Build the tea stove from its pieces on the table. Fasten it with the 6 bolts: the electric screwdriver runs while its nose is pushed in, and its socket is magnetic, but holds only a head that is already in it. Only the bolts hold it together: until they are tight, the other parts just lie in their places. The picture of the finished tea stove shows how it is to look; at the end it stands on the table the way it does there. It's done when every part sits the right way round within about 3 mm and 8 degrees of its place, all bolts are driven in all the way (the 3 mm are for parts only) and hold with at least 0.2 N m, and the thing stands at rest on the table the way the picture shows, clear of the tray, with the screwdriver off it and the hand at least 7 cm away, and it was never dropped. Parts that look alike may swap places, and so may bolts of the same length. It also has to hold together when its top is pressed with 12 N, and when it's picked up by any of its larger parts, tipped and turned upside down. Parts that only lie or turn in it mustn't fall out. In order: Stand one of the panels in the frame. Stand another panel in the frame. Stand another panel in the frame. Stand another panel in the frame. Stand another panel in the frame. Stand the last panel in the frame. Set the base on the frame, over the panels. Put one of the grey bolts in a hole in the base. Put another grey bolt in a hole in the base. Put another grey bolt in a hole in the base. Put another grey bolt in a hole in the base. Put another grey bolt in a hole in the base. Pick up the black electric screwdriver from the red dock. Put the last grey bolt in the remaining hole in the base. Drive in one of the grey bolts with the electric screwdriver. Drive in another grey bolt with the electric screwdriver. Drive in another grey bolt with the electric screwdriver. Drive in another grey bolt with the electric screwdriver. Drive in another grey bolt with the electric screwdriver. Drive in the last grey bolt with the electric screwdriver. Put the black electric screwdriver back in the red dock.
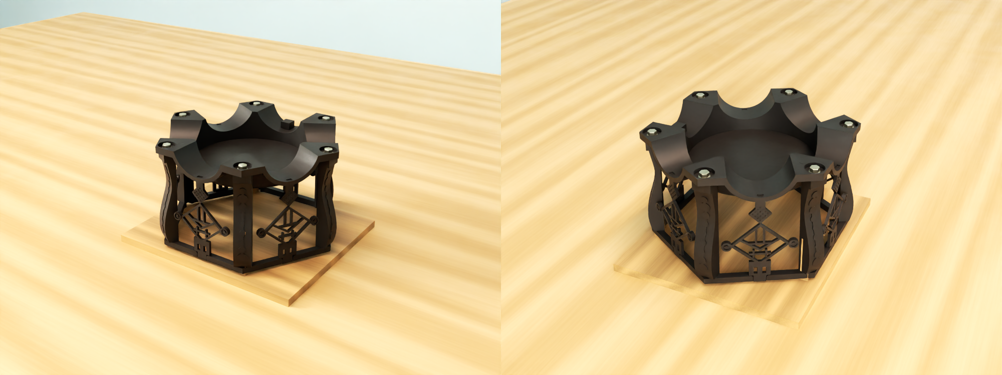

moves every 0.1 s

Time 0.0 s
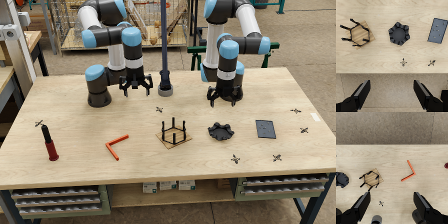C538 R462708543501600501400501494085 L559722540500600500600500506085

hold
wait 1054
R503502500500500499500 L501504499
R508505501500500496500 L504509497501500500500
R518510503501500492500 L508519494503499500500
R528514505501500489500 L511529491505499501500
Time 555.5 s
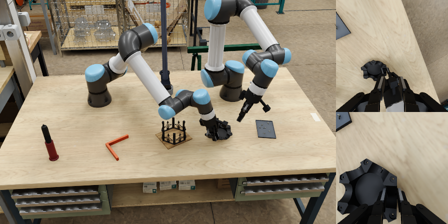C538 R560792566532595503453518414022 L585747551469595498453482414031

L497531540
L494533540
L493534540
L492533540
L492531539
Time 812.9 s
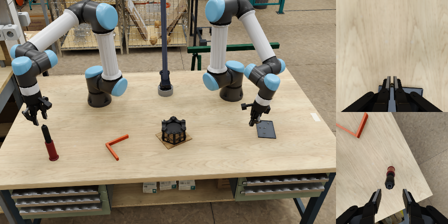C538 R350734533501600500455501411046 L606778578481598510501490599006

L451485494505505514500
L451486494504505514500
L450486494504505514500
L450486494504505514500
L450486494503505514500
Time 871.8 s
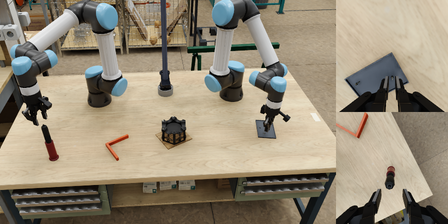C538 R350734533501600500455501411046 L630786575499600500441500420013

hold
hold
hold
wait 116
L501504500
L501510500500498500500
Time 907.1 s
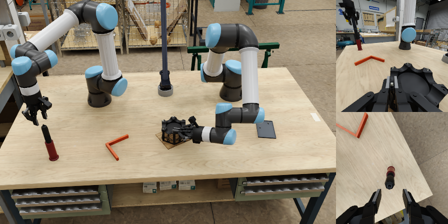C538 R350734533501600500455501411046 L506771555413523544545499589006

hold
L500502501
hold
L499501500
hold
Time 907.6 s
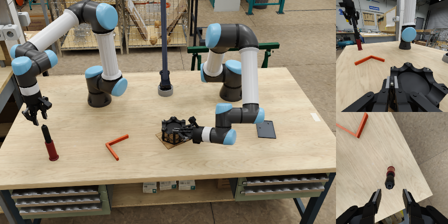C538 R350734533501600500455501411046 L506771555413524544545499589006

L500501500
hold
hold
hold
hold
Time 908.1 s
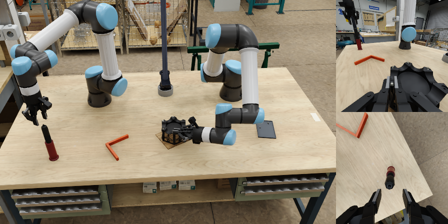C538 R350734533501600500455501411046 L506771555413524544545499589006

hold
hold
hold
hold
hold
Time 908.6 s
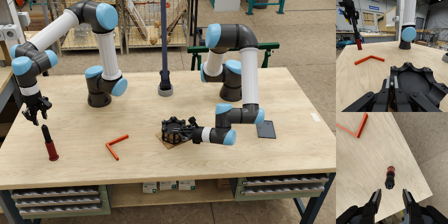C538 R350734533501600500455501411046 L506771555413524544545499589006

hold
hold
hold
hold
hold
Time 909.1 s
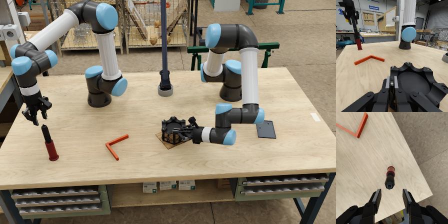C538 R350734533501600500455501411046 L506771555413524544545499589006

hold
hold
hold
hold
hold
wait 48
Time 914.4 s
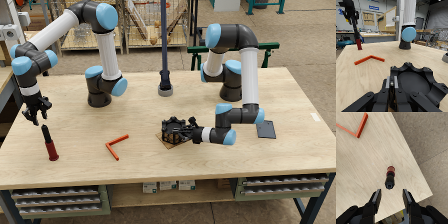C538 R350734533501600500455501411046 L506771555413524544545499589006

L500500500500500500515
L500500500500500500507
hold
hold
L500497500
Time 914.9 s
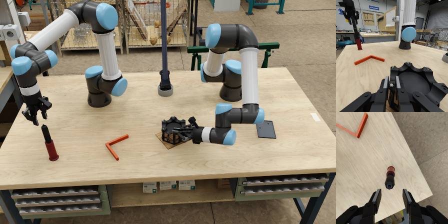C538 R350734533501600500455501411046 L506771555413524544545499589013

L499491500
L503485501498500499500
L513482504496501498500
L525482508493502496500
L537486513488503494500
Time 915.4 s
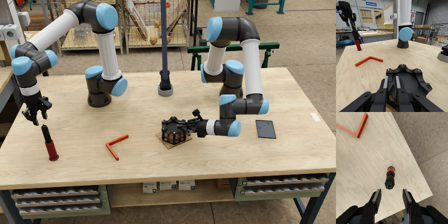C538 R350734533502600500455501411046 L513763557415531543546504588013

L544490516485504493500
L548491517484505492500
L549492517485505492500
L549495516485506491500
L548500516485507491500
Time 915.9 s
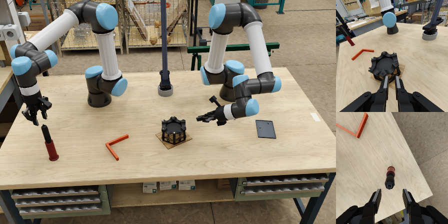C538 R350734533502600500455501411046 L539759566425554537556522580013

L548503516486507491500
L548507516486508491500
L548510515486509490500
L547512514487509490500
L547512515487509490500
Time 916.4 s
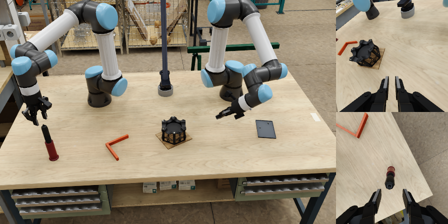C538 R350734533502600500455501411046 L566764575439574530570531564013

L546511516487509489500
L547511515487510489500
L548512515488510489500
L549512516489510489500
L549512516489510488500
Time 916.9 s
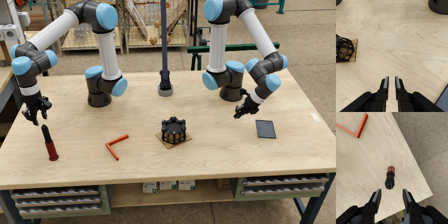C538 R350734533502600500455501411046 L589770582456587521583531546013

L549511516490511488500
L550511516490511488500
L549512517491511487500
L549512518491512487500
L548511516492512487500
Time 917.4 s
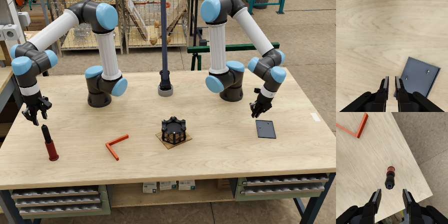C538 R350734533502600500455501411046 L618776592480598509596517520013

L546510514493511487500
L544509514493511487500
L537511512494509489500
L526516509497506492500
L516517506499503495500
